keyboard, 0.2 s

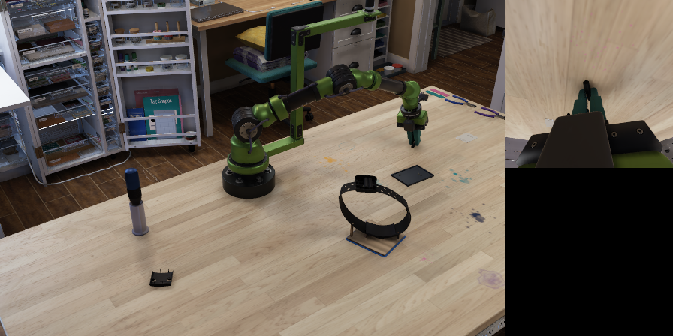R 549 979 1790, 24 96 15, -84 13 52, 10. Camera 1757, -1 52 86, 100 3 0

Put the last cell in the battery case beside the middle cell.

> r1 x2
